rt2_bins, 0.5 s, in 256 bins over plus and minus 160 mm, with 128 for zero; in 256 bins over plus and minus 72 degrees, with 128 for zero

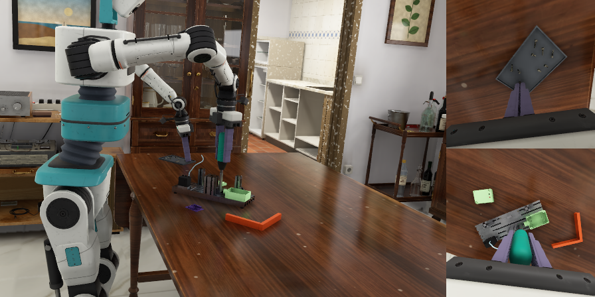R 463 27 920, 1 1 -100, 50 -86 -1, 37. L 352 559 778, 20 2 -98, -14 99 -1, 2. Base. Camera 320 -1539 1292, 9 97 -21, 99 -8 7

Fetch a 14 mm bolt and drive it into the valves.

0 128 128 123 128 128 128 254 128 132 126 128 129 128 222 128 128 128
